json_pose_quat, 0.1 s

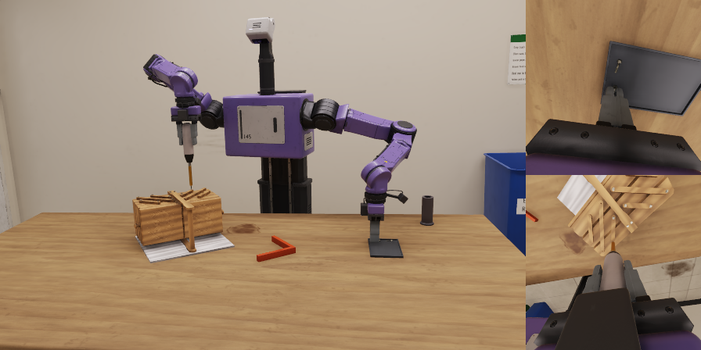R 427 -150 1086, 1 0 -100, 26 -97 0, 36. L 362 490 775, 1 -1 -100, 97 24 0, 2. Base. Camera 1859 765 1324, -89 -39 -21, -40 92 -4
{"right": {"position": [0.427, -0.150, 1.086], "rotation": [0.001, 0.992, 0.130, 0.002], "gripper": 0.036}, "left": {"position": [0.362, 0.490, 0.775], "rotation": [0.006, 0.615, 0.788, -0.003], "gripper": 0.002}, "base": [0.000, 0.000, 0.000]}

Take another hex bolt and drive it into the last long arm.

{"right": {"position": [0.428, -0.150, 1.088], "rotation": [0.000, 0.992, 0.130, 0.002], "gripper": 0.001}, "left": {"position": [0.362, 0.490, 0.774], "rotation": [0.007, 0.615, 0.788, -0.005], "gripper": 0.000}}
